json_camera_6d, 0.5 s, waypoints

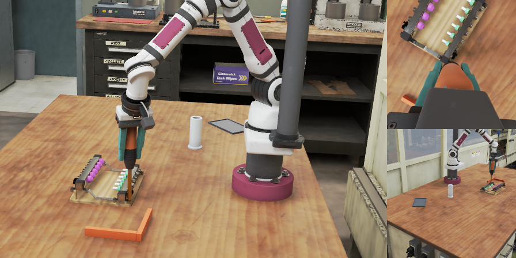R -159 63 1415, -16 81 57, 93 -8 36, 32. Camera 652, 5 -95 -31
{"arm": {"position": [-0.159, 0.063, 1.415], "rotation": [-0.336, -0.585, 0.739, 0.929, -0.076, 0.362], "gripper": 0.032}}

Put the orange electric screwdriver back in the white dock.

{"arm": {"position": [-0.159, 0.058, 1.413], "rotation": [-0.325, -0.584, 0.744, 0.934, -0.074, 0.349], "gripper": 0.000}}
